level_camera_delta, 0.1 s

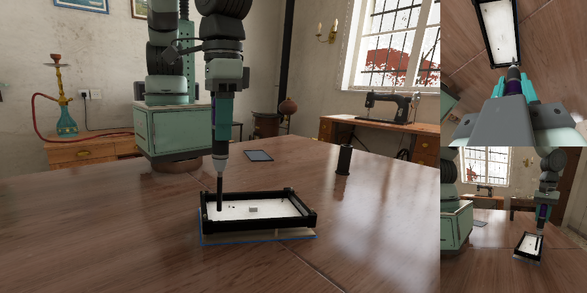R 3 86 419, 0 100 -1, 19 -1 -98, 32. Camera 307, 0 27 96, 100 -2 0

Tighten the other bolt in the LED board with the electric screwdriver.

R515482507500500500490
